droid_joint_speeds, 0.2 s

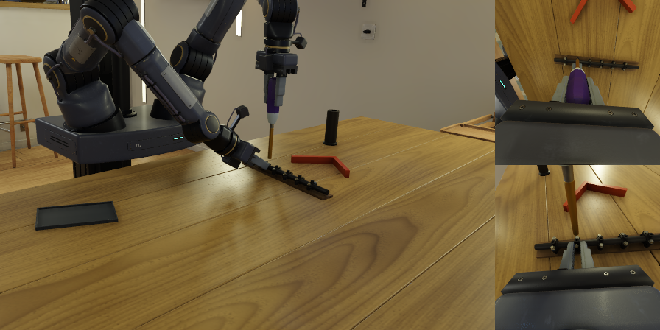R joints 2 63 17 102 80 21 24, 471 106 23, 14 84 -53, 99 -16 0, 11. L joints -9 29 11 91 -26 68 -69, 476 132 192, -1 0 -100, 99 -16 -1, 31. Torso joints 454. Base. Camera 1265 -798 397, -65 70 -30, 72 69 5

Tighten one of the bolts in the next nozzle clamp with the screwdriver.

[0.01, 0.00, 0.00, 0.00, 0.00, 0.01, 0.00, 0.76, 0.00, -0.02, 0.00, 0.00, 0.01, 0.02, 0.00, 1.00, 0.001, 0.000, 0.000, 0.00]
